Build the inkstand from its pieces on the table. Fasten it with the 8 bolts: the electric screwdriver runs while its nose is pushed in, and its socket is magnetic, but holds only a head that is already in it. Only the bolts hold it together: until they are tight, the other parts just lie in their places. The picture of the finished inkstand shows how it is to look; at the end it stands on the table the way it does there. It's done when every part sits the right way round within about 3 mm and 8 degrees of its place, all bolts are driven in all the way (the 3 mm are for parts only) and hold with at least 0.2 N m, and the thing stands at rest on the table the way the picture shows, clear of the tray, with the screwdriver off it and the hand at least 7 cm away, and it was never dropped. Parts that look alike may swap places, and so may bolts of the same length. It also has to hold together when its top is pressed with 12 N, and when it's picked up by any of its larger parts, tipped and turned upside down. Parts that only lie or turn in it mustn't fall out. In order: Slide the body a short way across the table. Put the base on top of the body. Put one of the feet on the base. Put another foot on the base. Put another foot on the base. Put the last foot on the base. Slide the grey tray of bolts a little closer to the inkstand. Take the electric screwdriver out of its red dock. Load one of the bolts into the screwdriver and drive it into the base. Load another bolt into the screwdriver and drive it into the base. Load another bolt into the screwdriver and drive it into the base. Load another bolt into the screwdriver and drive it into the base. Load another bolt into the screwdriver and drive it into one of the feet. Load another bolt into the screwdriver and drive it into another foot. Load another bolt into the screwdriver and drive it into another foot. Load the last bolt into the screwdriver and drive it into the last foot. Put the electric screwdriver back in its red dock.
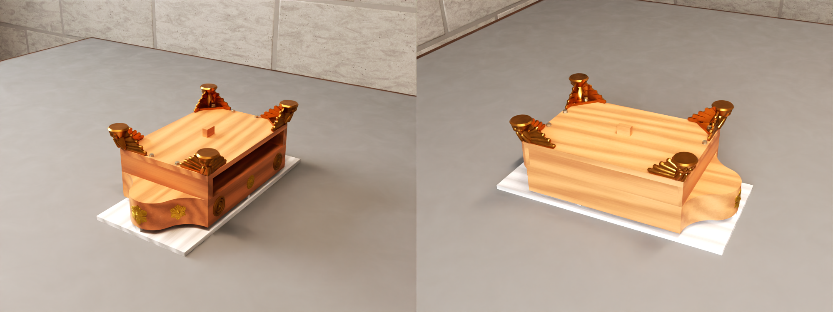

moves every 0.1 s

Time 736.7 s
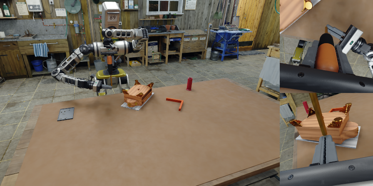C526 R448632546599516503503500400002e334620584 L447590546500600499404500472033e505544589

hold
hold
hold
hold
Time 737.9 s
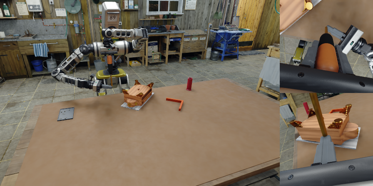C526 R448632546599515503503500400000e334620584 L448589546501600499404500472033e505544589

hold
hold
hold
hold
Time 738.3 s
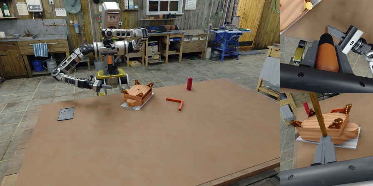C526 R448632546599515503503500400000e334620584 L448589546500600499404500472033e505544589

hold
hold
hold
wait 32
R500500500500500500514
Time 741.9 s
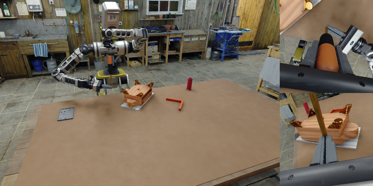C526 R448632546599515503503500400002e334620584 L448589546500600499404500472033e505544589

R500500500500500500505
hold
L500499500
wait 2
L500498500
R499500501500501500504
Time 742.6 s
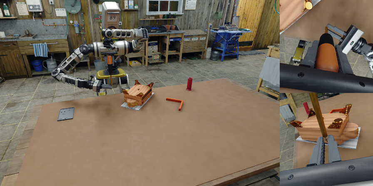C526 R448632546599515503503500400009e334620584 L448590546500600499404500472033e505544589

R497500501
R491501500 L500497500
R485501498501500501497 L501496501
R478503492506501505500 L503494502
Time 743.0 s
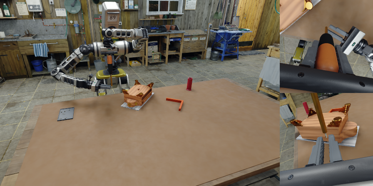C526 R444632546599516503503501400010e331619586 L448589546500600499404500472033e505544589

R473506485511503510500 L507493504
R469509477517505516500 L513491508
R466511471523508521500 L521490514
R464512467526512524500 L530491520
